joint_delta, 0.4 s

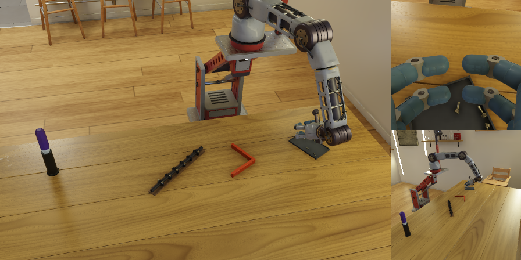R joints -13 81 67 7 90 -89, 642 131 50, -84 -7 -54, -11 99 5, 12, tips 18 -14 130, 18 14 131, -18 14 131, -18 -14 131. Torso joints 531. Base. Camera 1802 -615 1125, -75 17 -64, 22 98 1

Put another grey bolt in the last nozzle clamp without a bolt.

R475518471464523508499t500500500i500500500m500500500r500500500 B500500500
